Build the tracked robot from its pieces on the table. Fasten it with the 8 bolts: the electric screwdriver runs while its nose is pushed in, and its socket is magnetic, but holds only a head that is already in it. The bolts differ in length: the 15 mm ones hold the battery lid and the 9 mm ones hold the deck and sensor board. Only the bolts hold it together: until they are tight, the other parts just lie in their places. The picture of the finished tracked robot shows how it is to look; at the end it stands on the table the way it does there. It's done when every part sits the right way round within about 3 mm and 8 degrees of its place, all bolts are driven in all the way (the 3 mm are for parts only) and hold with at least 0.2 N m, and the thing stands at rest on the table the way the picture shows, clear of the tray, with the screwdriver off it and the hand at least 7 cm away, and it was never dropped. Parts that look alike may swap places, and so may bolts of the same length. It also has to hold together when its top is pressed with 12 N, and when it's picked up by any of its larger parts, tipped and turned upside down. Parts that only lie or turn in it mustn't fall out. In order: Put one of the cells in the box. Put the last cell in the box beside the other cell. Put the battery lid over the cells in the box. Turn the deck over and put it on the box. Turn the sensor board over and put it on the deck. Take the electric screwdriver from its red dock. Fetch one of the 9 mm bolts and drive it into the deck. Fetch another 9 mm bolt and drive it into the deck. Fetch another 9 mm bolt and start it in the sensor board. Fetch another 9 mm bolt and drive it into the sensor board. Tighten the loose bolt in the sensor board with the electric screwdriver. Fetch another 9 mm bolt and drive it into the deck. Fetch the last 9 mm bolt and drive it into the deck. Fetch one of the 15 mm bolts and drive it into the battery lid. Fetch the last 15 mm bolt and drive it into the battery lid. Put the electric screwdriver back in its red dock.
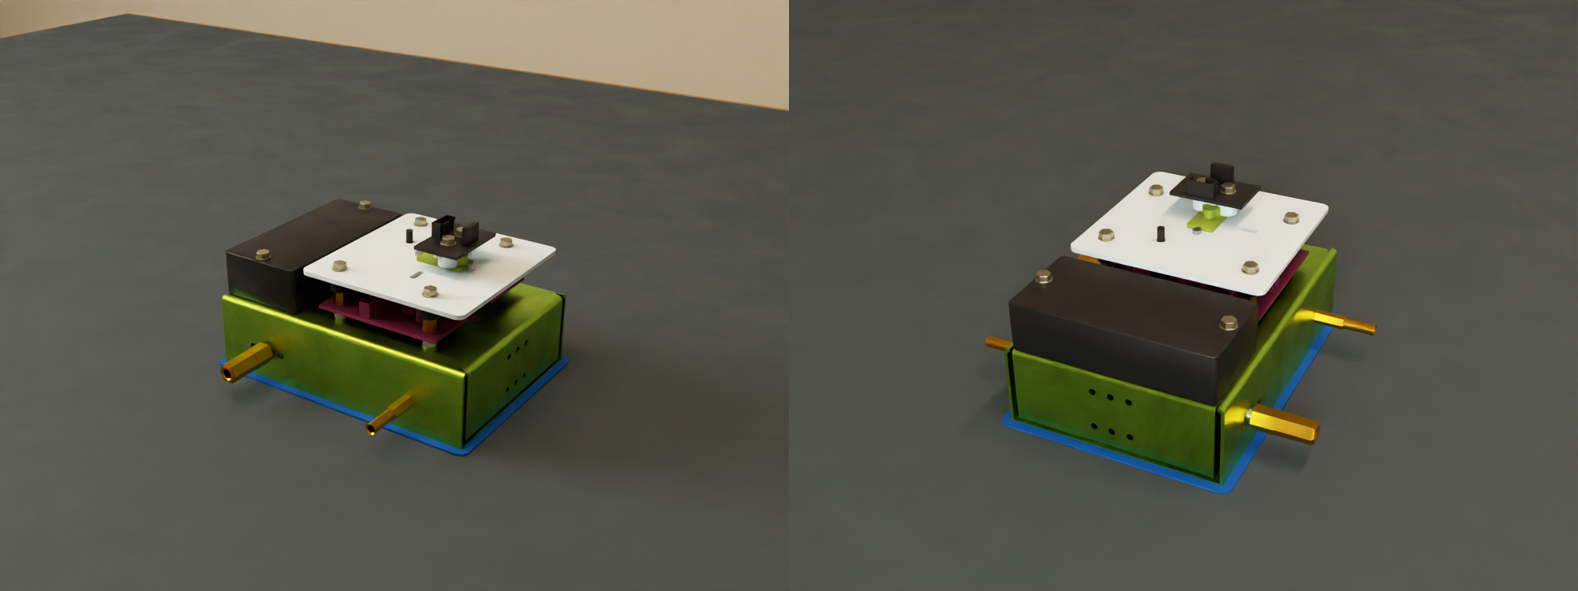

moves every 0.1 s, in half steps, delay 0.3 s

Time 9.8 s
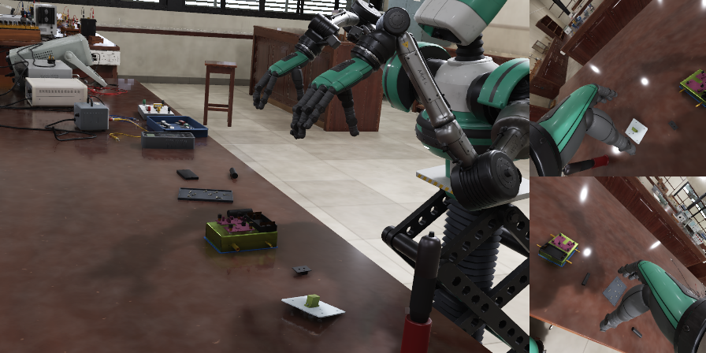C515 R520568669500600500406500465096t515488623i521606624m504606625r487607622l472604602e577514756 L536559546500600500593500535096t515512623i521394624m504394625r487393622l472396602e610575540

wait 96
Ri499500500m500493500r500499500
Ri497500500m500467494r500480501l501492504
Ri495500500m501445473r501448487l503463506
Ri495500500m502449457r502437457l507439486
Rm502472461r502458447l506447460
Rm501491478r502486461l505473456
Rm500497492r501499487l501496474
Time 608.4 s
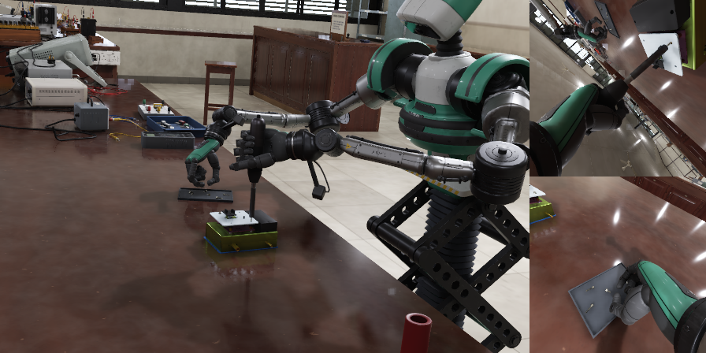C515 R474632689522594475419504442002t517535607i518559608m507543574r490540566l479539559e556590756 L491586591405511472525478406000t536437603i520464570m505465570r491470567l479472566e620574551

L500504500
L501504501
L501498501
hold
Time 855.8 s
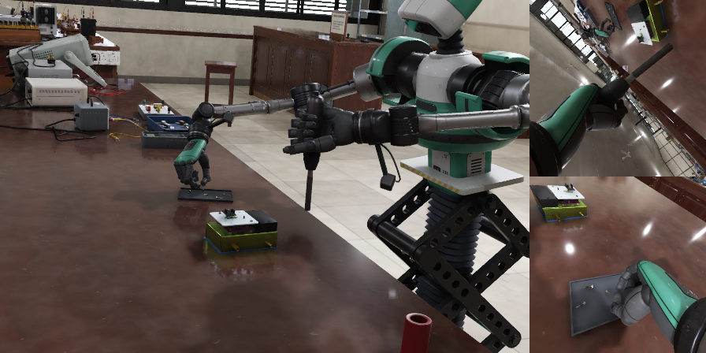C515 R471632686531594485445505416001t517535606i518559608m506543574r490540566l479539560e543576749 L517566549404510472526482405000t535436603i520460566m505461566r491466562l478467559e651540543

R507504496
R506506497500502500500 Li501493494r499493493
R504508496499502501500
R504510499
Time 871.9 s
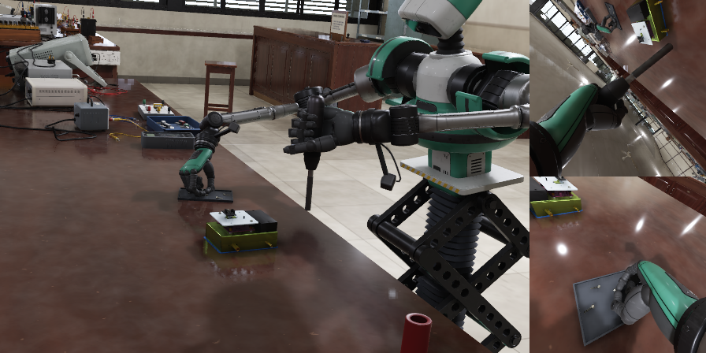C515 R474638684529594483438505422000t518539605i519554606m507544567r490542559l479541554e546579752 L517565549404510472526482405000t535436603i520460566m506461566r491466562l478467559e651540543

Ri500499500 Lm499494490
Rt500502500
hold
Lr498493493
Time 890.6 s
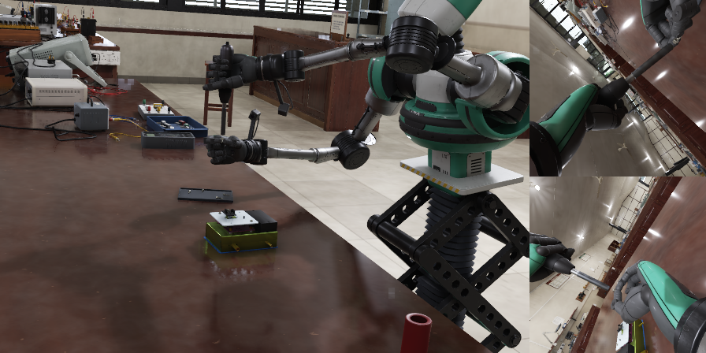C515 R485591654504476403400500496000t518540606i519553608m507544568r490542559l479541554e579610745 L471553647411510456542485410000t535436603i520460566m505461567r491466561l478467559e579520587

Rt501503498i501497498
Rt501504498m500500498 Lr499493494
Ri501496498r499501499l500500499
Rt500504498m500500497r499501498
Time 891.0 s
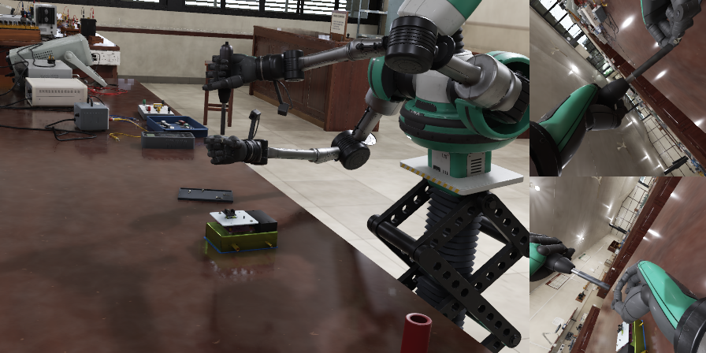C515 R485592654504476403400500495000t518540606i519553608m507544568r490542559l479541554e579610745 L471553647411510456542486411000t535436603i520460566m505461567r491466561l478467559e579520587

Rl500500498 Ll501493491
hold
hold
Ll500493491
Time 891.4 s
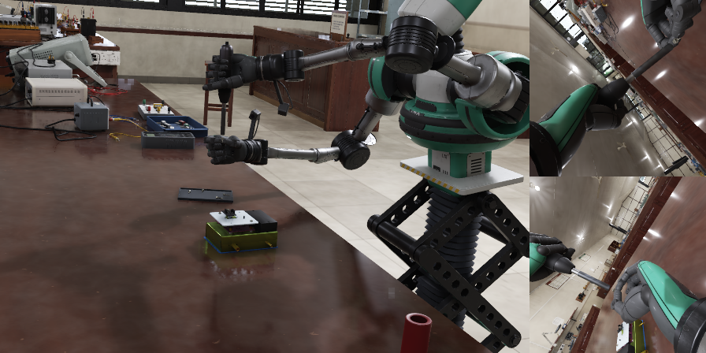C515 R485591654504476403400500495000t518540606i519553608m507544565r490542558l478541553e579610745 L471553647411510456542485411000t535436603i520460566m505461567r490466562l478467559e579520587

hold
hold
Lr499493493
Li500494493
hold
hold
hold
Ll500493491
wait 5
Ri500497499
Lm501494490
hold
hold
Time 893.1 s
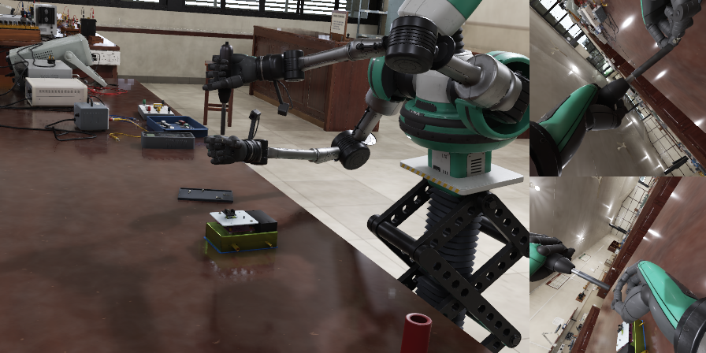C515 R485591654504476403400500495000t518540606i519553608m507544564r490542557l478541552e579610745 L471553647411510456542486411000t535436603i520461565m505461566r490466562l478467559e579520587

Rt501504497m500501500
hold
Lm500494489
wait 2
Li501493494
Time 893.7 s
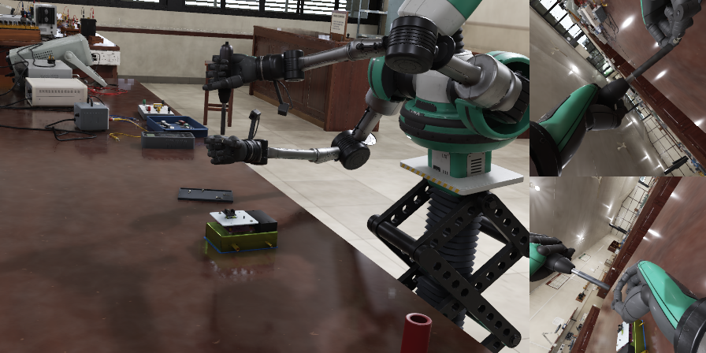C515 R485591654504476403400500495000t518540606i519553608m507545564r490542557l478541552e579610745 L471553647411510456542485411000t535436603i520461565m506461566r490466562l478467559e579520587

hold
Lm499494490
Ll499493491
hold
hold
Ll500493491
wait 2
Lm500494490
hold
R501498499
R500496497500504500500
R502494496
R502494496500504500500 Ll501493491
R501494499500504500500
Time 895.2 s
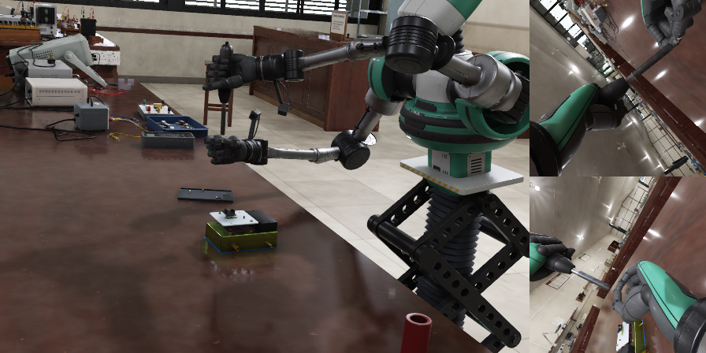C515 R485591654504476403400500496000t518540606i519553608m507545564r490542557l478541552e579610744 L471553647411510456542485411000t535436603i520460566m505461566r490466561l478467559e579520587

hold
R503494500500504500500
R503492500500512500500
R501492501500516500500 Lr500493493
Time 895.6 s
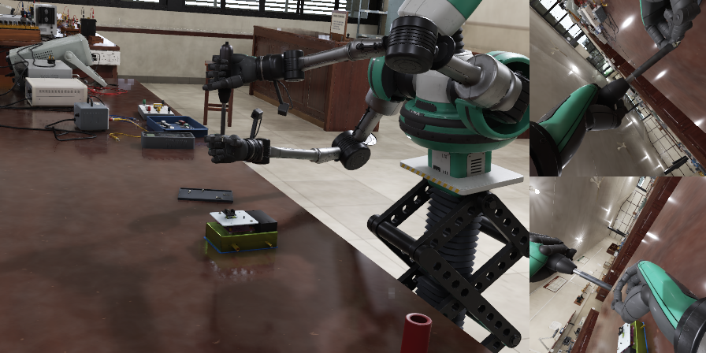C515 R485590653501476403400500499000t518540606i519553608m507545564r490542557l478541552e579610745 L471553647411510456542486411000t535436603i520460566m505461566r490466561l478467559e579520587

R501494501500512500500 Lm501494490l500493491
hold
R500496500500498500500
R500496500499492501500 Lm500494490r499493493
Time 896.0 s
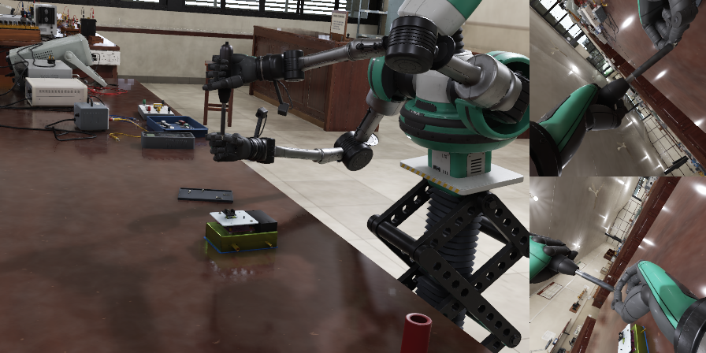C515 R484589653493476403400500507000t518540606i519553608m507545564r490542557l478541552e581611745 L471553647411510456542486411000t535436603i520460566m505461566r491466561l478467559e579520587

R500496500499486501500 L503498500
R500496500500482500500
R500496500501480501500
R500498500500482500500
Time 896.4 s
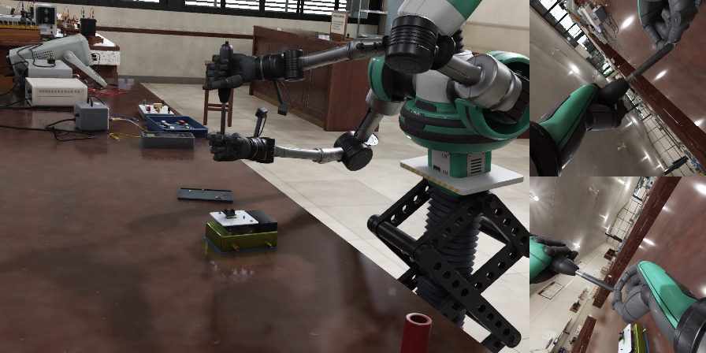C515 R485589653496475403400500504000t518540606i519553608m507545564r490542557l478541552e581611745 L471553647411511456542485411000t535436603i520460566m506461566r491466561l478467559e579520587

R500498500500484500500
hold
R500496500501502501500
R503496500500512500500 Lm499494490r499493493
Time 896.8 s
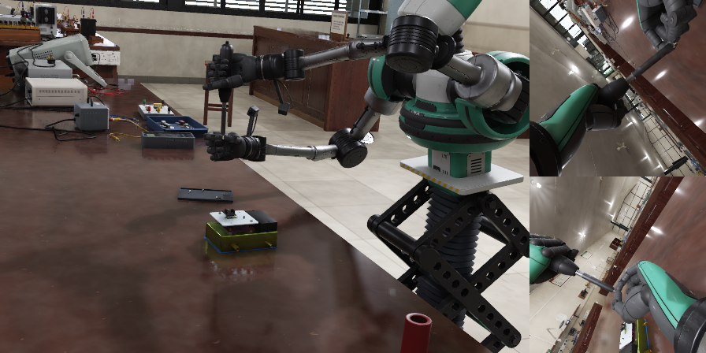C515 R485589653510475404401500489000t518540606i519553608m507545564r490542557l478541552e576608745 L471553647411511456542485411000t535436603i520460566m506461566r491466561l478467559e579520587

R503496500500518500500
R501496499500516500500
R501496499500512500500
Lm500494490l499494491
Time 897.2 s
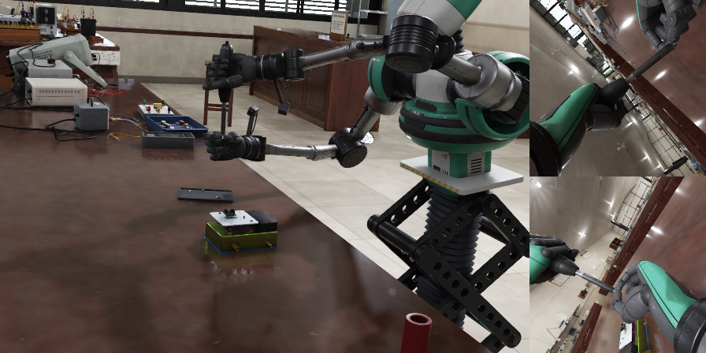C515 R485589653504476403400500496000t518540606i519553608m507545564r490542557l478541552e578609745 L471553647411511456542485411000t535436603i520460566m505461566r491466561l478467559e579520587

R500500500500498500500
R500502500
R501506499e497498500 Li500494493l500493491
R501508499
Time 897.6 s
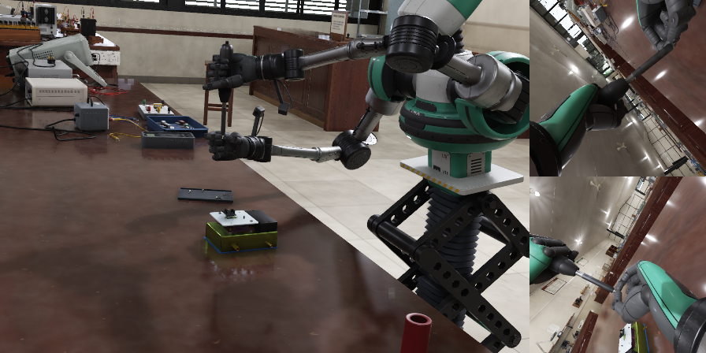C515 R485589653499476403400500501000t518540606i519553608m507545564r490542557l478541552e579610745 L471553647411511456542485411000t535436603i520460566m505461566r491466561l477468559e579520587

R500510500 Ll501493491
R500508500
R501508499
hold
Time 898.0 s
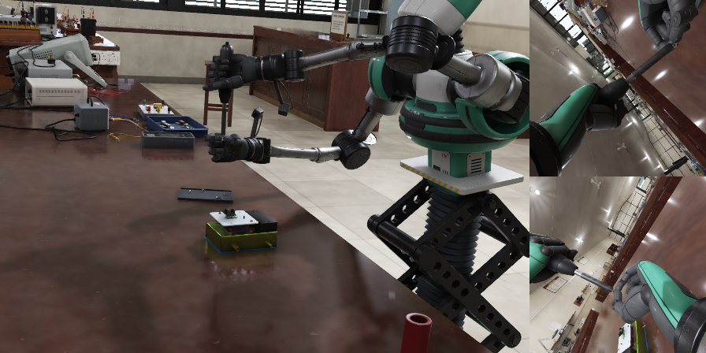C515 R485590653501476403400500499000t518540606i519553608m507545564r490542557l478541552e579610745 L471553647411511456542485411000t535436603i520461565m505461566r491466561l478468559e579520587

Rt501504498
R501500501
R501500501500498500500
hold
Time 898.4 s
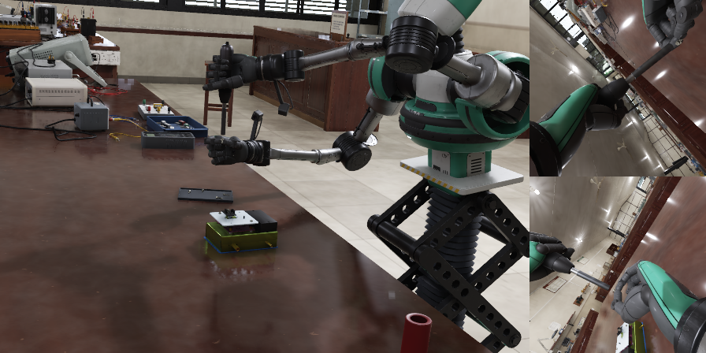C515 R485592653501476403400500499000t518540606i519553608m507545564r490542557l478541552e580610744 L471553647411510456542486411000t535436603i520461565m505461566r491466561l478467559e579520587

hold
Lm501494490
hold
hold
Li501493494m500494490
Ll500493491
hold
Ri501497498
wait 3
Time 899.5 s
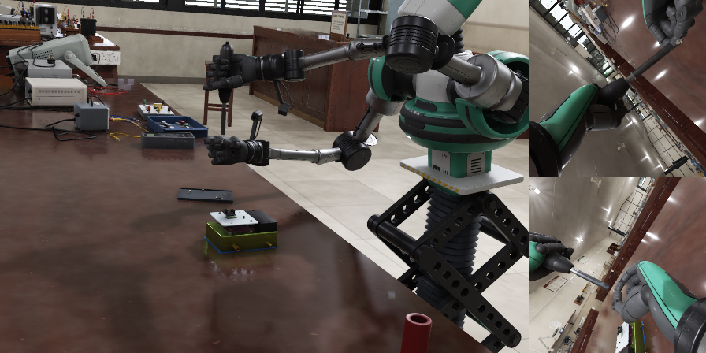C515 R485592653502476403400500498000t518540606i519553608m507545564r490542557l478541552e580610744 L471553647411510456542486411000t535436603i520460566m506461566r491466561l478467559e579520587

hold
hold
Lm499494490
hold
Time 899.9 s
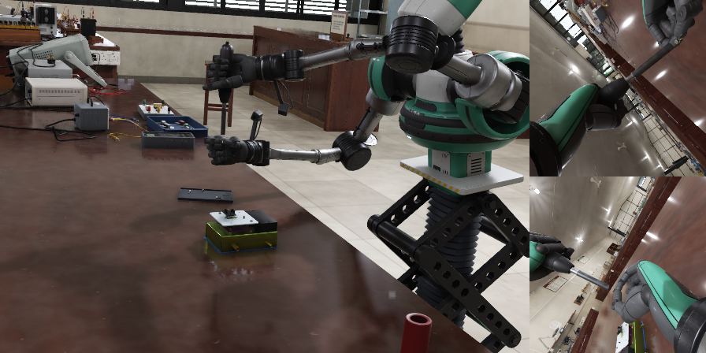C515 R485592653502476403400500498000t518540606i520553608m507545564r490542557l478541552e580610744 L471553647411510456542485411000t535436603i520460566m506461566r491466561l478467559e579520587

hold
hold
Lr499493494
hold
hold
hold
hold
Li500493494m500494490
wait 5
Lr499493493
hold
hold
hold
Li501494493m501494491
hold
hold
hold
R501496499500502500500
R501494501500508500500 Lm500494490
R503492503500510500500t501504498
R503492503500510500500
R503494503
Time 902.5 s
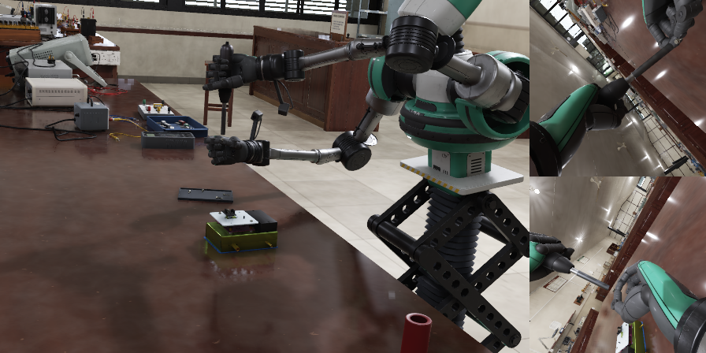C515 R485592653501476403400500499000t518540606i520553608m507545564r490542557l478541552e580610744 L471553647411510456542485411000t535436603i520461565m506461566r490466561l478467559e579520587

R503494500
R501494499500504500500 Lm499494490
R501494499500512500500
R503494500500516500500
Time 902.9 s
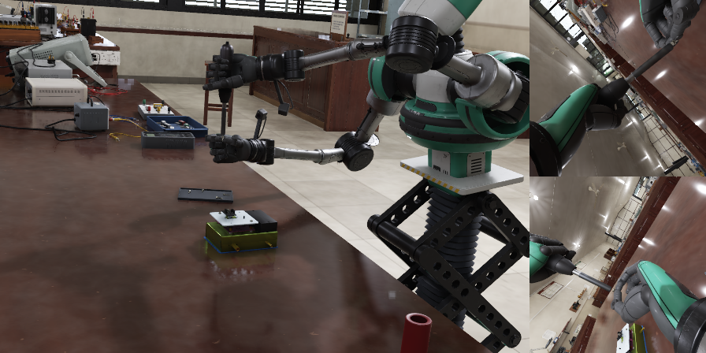C515 R485590654495476403400500505000t518540606i520553608m507545564r490542557l478541552e582611744 L471553647411510456542486411000t535436603i520461565m506461566r490466561l478467559e579520587

R503492500500514500500 Li500493494
hold
R500494500499498501500
R500496500499490501500 Lm500494490
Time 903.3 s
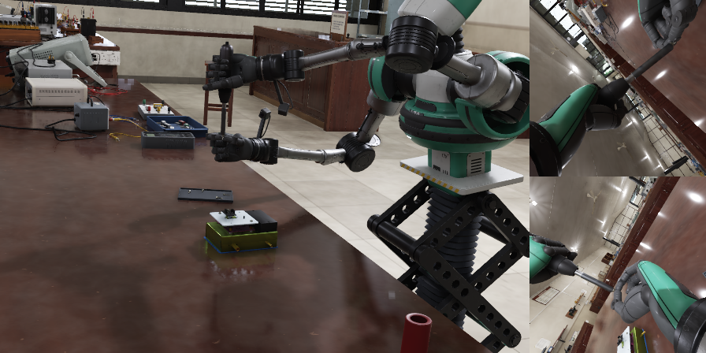C515 R484589654487476404401500514000t518540606i520553608m507545564r490542557l478541552e584612744 L471553647411510456542486411000t535436603i520461565m505461566r490466561l478467559e579520587

R500496500500486500500
R500498500501482501500t502505498 Lr500493493
R500498500501480501500
R499496501500482500500
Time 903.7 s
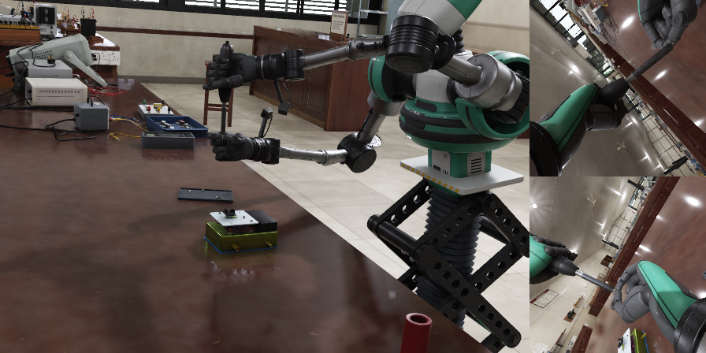C515 R485589654488475404401500512000t518540606i520553608m507545564r490542557l478541552e583612744 L471553647411511456542486411000t535436603i520460566m505461566r490466561l478467559e579520587

R499496501500484500500
hold
R500496500500502500500 Li501494493
R503494500500512500500
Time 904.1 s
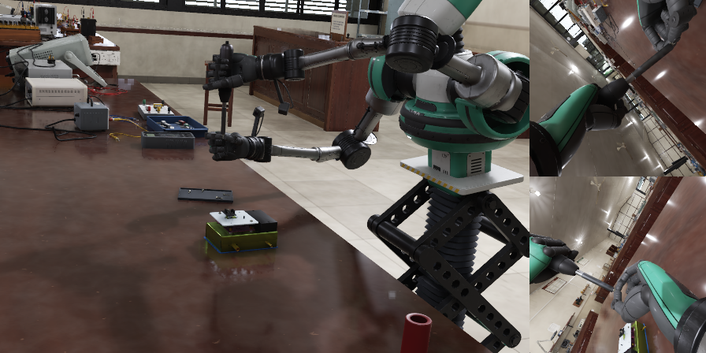C515 R485589654501476403400500499000t518540606i519553608m507545564r490542557l478541552e579609746 L471553647411511456542486411000t535436603i520460566m505461566r491466561l478467559e579520587

R504494499500516500500
R503494500500516500500t502504497
R503494500500514500500 Lm501494490
R501498501 Ll499493491
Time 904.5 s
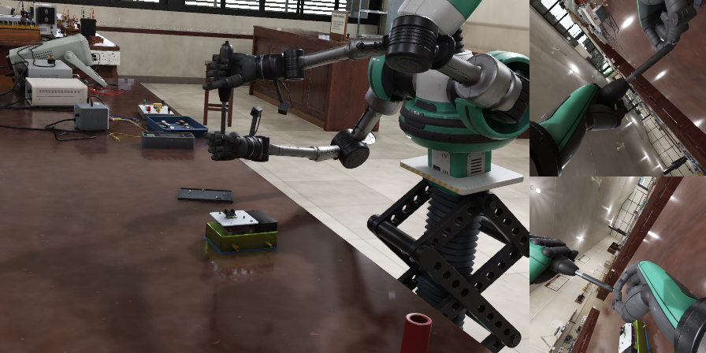C515 R485589654501476403400500499000t518540606i519553608m507545564r490542557l478541552e579609746 L471553647411511456542486411000t535436603i520461566m505461566r491466561l478467559e579520587

R500500500500500500500 Lr499493494
R500502500500494500500 Lm500494490
R500504500 Ll500493491
R500506500
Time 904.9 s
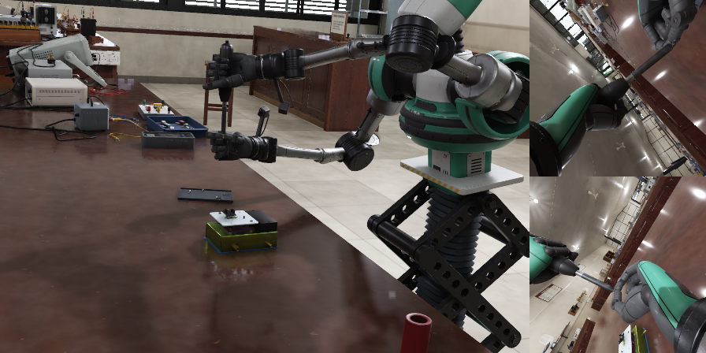C515 R485589654492475403400500508000t518540606i519553608m507545564r490542557l478541552e582611745 L471553647411512456542486411000t535436603i520461565m506461566r491466561l478467559e579520587

R501510499 Li501493494
R501510499 Ll500493491
R503508500
R501506501
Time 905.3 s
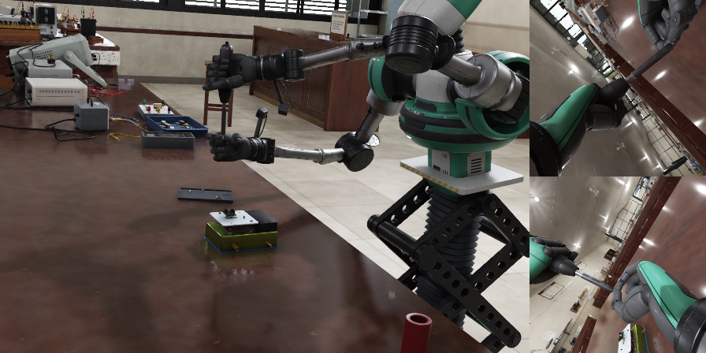C515 R485589654495475403400500506000t518540606i520553608m507545564r490542557l478541552e582611744 L471553647411511456542486411000t535436603i520461565m506461566r491466562l478468559e579520587

hold
hold
Lm499494490
Ll501493491
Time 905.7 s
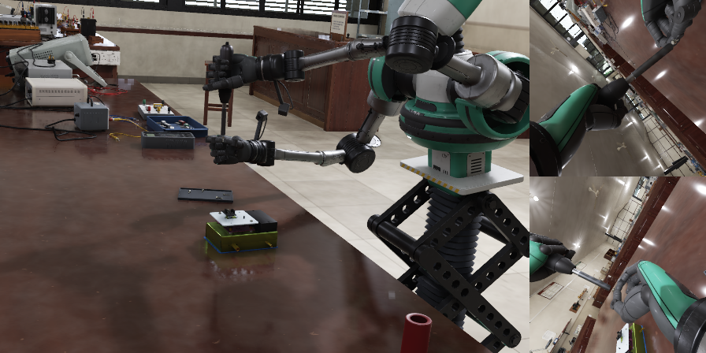C515 R485591654495475403400500506000t519540606i520553608m507545564r490542557l478541552e583612743 L471553647411511456542485411000t535436603i521460566m506461566r491466562l478467559e579520587

hold
Lr498493493
Li500493493l500493491
hold
Lr499493493
Rt500505497i500498499
hold
Lm500494490
hold
Lr500493493
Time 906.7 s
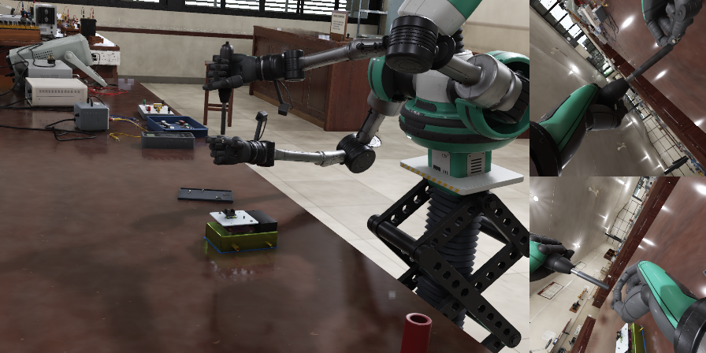C515 R485592654495475403400500506000t519540606i519553608m507545564r490542557l478541552e583612743 L471553647411510456542485411000t535436603i520460566m505461566r490466561l478467559e579520587

hold
Lm501494489
Ll500493491
hold
hold
hold
Lm500494490
hold
hold
hold
hold
Lm499494490
hold
hold
hold
hold
Li501493494m500494490
hold
Lr499493494
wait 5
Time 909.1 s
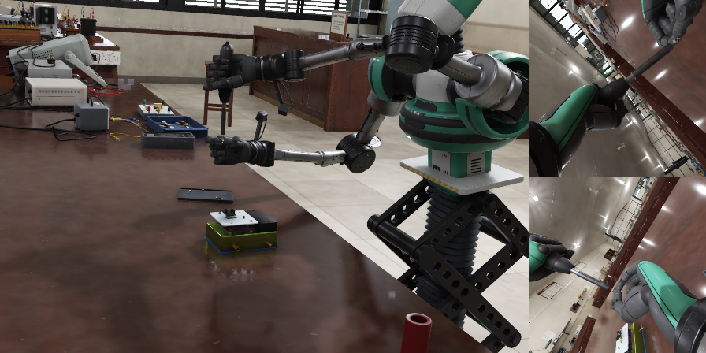C515 R485592654495475403400500506000t518540606i519553608m507545564r490542557l478541552e583612743 L471553647411510456542485411000t535436603i520460566m505461566r491466562l478467559e579520587

L500486500
L501474501504502499500
L505474512513506496500r499493493
L509484519522510491500
R501500499 L510490523527512488500e505500487
Re497498506 L512494522530512488500
L513492523530512488500e505510485
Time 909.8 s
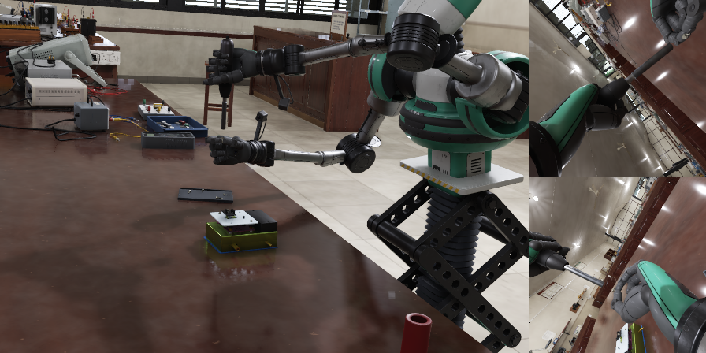C515 R485592654495475403400500506000t518540606i519553608m507545564r490542557l478541552e583612743 L471549648410514459540490409000t535436603i520460566m505461566r490466561l478467559e580519586

Re494508511 L513506523530512486500
L506484519527510491500
L508492514520510492500
L508500509512506495500m501494490
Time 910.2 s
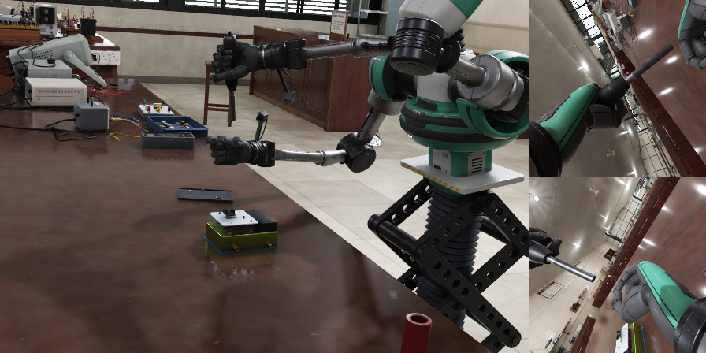C515 R485592654494475403400500506000t518540606i519553608m507545564r490542557l478541552e582612744 L474550654409529472531507405000t535436603i520460566m505461566r490466561l478467559e581521583

L504496504
hold
L500498500m500494490
hold
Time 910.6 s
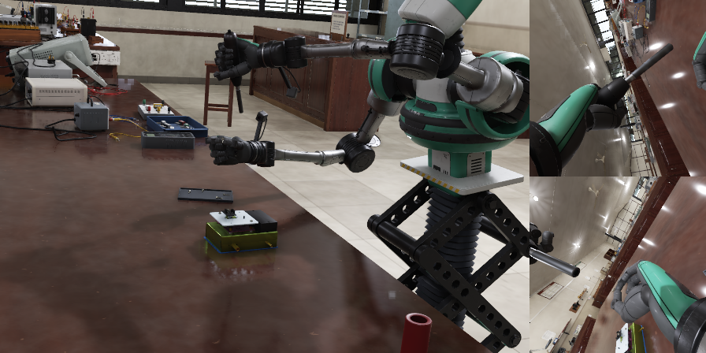C515 R485592654495475403400500506000t518540606i519553608m507545564r490542557l478541552e582612743 L475549657409536481527518405000t535436603i520460566m506461566r490466561l478467559e581523581

Li500494493
hold
hold
hold
hold
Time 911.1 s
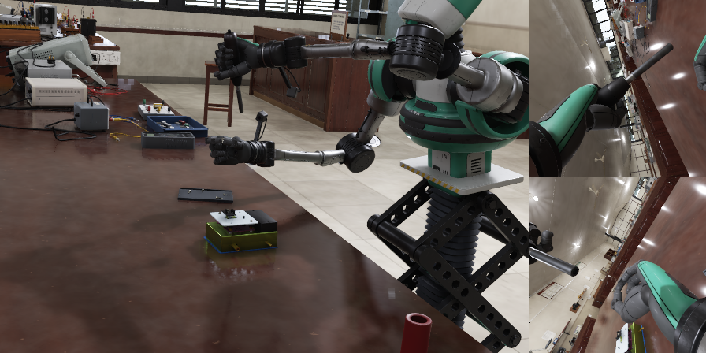C515 R485592654495475403400500506000t518540606i519553608m507545564r490542557l478541552e582612743 L475549657409536481527518405000t535436603i520461565m506461566r490466561l478467559e581523581

hold
hold
hold
Lm499494490
Li501493494
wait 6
Lm500494491
hold
hold
hold
hold
Rt500505497 L500498497496498501500
L496498490487494504500
L494498484479492506500
L492498480474488508500m501494490
L492498477471486510500
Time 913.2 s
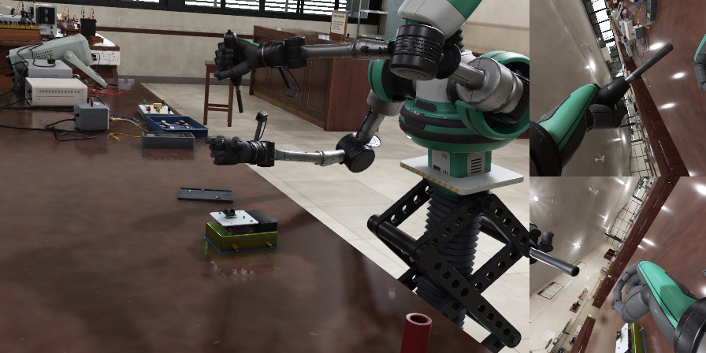C515 R485592654495475403400500506000t518540606i519553608m507545564r490542557l478541552e582612743 L474549657409535480527517405000t535436603i520460566m505461567r490466561l478467559e581523581

L491498476468486510500
L490502477470488509500m500494490
L492508480474490508500
L496518487483492505500e495498513
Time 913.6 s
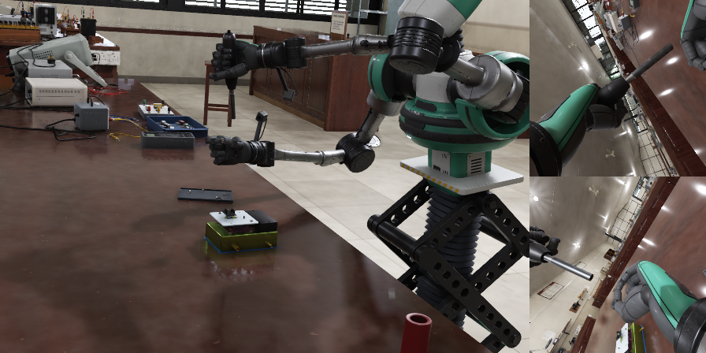C515 R485592654495475403400500506000t518541606i519553608m507545564r490542557l478541552e582612743 L472548652409524467534501406000t535436603i520460566m506461566r490466561l478467559e581520584

L500524494491496503500
L501522499
L501512499
hold
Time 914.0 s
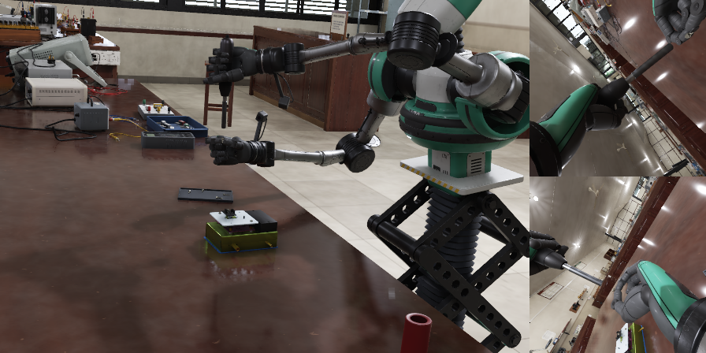C515 R485592654495475403400500506000t518541606i519553608m507545564r490542557l478541552e582612743 L470551647411511457542486410000t535436603i520460566m506461566r490466561l478467559e580519588

Li500494493
hold
hold
R500498500 Lm499494490
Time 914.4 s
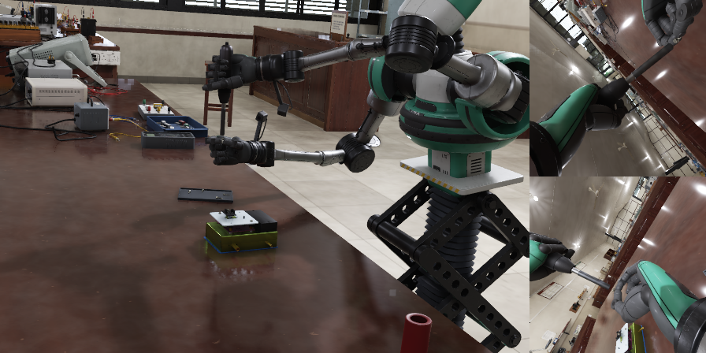C515 R485592654495475403400500506000t518541606i519553608m507545564r490542557l478541552e582612743 L470553647411510456542485410000t535436603i520461565m506461566r490466561l478467559e579520587

hold
hold
hold
Lm500494490
hold
hold
Lr500492494
Ll500493492
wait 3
Lr499493493
Ll500493491
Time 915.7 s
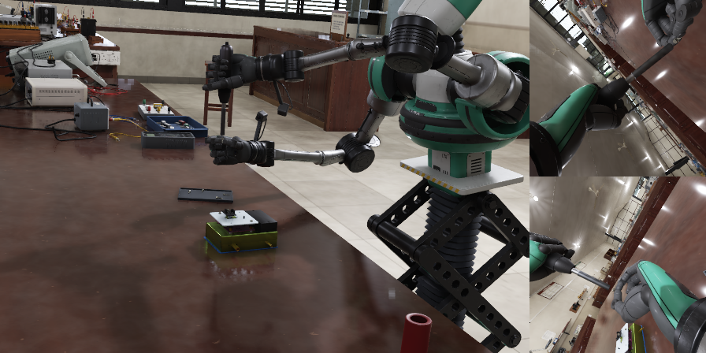C515 R485592654495475403400500506000t518541606i519553608m507545564r490542557l478541552e582612743 L470553647411510456542485410000t535436603i520460566m506461567r491466561l478467559e579520587

Li501493494
hold
hold
hold
Lr499493493
Lm501494490
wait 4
Lm500494489
hold
hold
Lm499494490
Li500494493
Lm499494491
hold
hold
Lr499493493
hold
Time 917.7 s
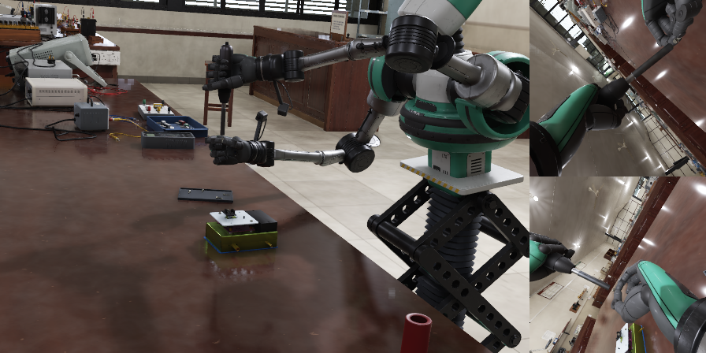C515 R485592654495475403400500506000t518541606i519553608m507545564r490542557l478541552e582612743 L470553647411510456542485410000t535436603i520460566m505462566r490466561l478467559e579520587

Li501494493
R501498501500498500500 L501498501501502499500m500493492l500493490
R500498500500490500500 L500498503501508499500
R500500500500482500500 L498498504501514499500
R499500499500478500500 L498500504501516499500
R499500499500476500500 L498500507500518500500
R500500500501476501500 L498498507500516500500
R500500500501478501500 L498498504501512499500
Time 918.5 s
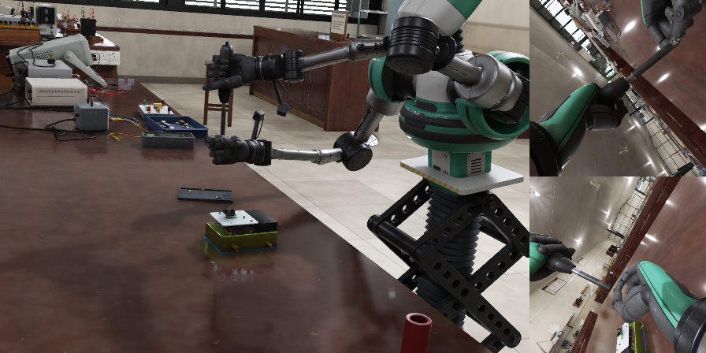C515 R485592654501475403400500499000t518541606i519553608m507545564r490542557l478541552e580610744 L470553648408510461537486408000t535436603i520460566m505462566r490466561l478467559e580520586

R499500499500480500500 Lm500493492
R499500499500484500500
hold
hold
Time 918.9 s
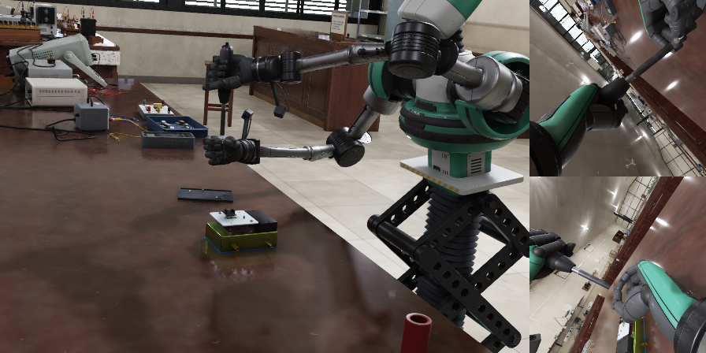C515 R485592653518476405402500482000t518541606i519553608m507545564r490542557l478541552e574608745 L469553649405510471527486405000t535436603i520460566m505462566r490466561l478467559e580522583

hold
hold
hold
Lm500493493
hold
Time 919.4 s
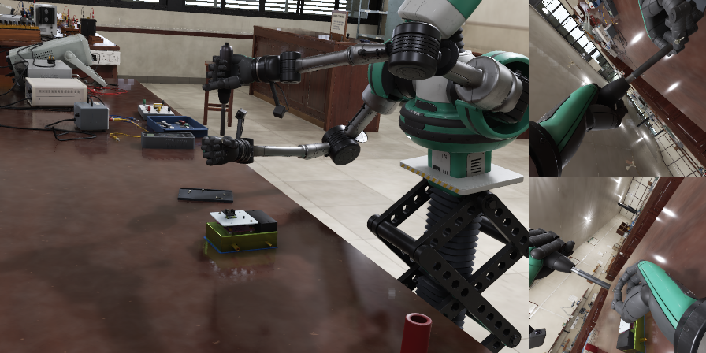C515 R485592653524476406403500475000t518541606i519553608m507545564r490542557l478541552e571607744 L469553649405510472526486405000t535436603i520460566m506462566r490466561l478467559e580523583

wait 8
Li500493493
hold
hold
hold
Lm499493492
hold
hold
hold
hold
hold
Lm500493492
hold
hold
Ll501493490
hold
hold
hold
Li501494493
hold
hold
Ll500493491
hold
hold
Lm500493492
hold
Lr500493493
hold
hold
hold
Lr499493493
hold
R501496501
R500494503
R499492501
R500492500
R501492499500506500500
R503492500500514500500
